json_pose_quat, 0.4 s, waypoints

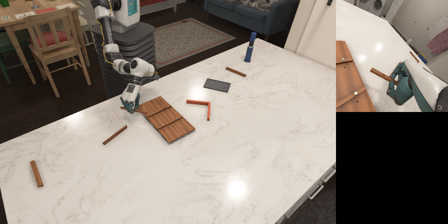R 529 -523 67, 6 -11 -99, 21 -97 12, 0, tips 18 36 106, 19 55 108, 7 44 64, -10 43 57, -22 41 52. Base. Camera 1169 -1111 832, -44 60 -67, 81 58 -1
{"arm": {"position": [0.529, -0.523, 0.067], "rotation": [0.059, 0.992, 0.107, 0.023], "gripper": 0.000, "thumb": [0.018, 0.036, 0.106], "index": [0.019, 0.055, 0.108], "middle": [0.007, 0.044, 0.064], "ring": [-0.010, 0.043, 0.057], "little": [-0.022, 0.041, 0.052]}, "base": [0.000, 0.000, 0.000]}

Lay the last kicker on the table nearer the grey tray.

{"arm": {"rotation": [0.058, 0.992, 0.107, 0.023], "thumb": [0.019, 0.039, 0.104], "index": [0.019, 0.052, 0.107], "middle": [0.007, 0.044, 0.065], "ring": [-0.010, 0.042, 0.057], "little": [-0.021, 0.041, 0.053]}, "base": [-0.044, 0.095, 0.091]}
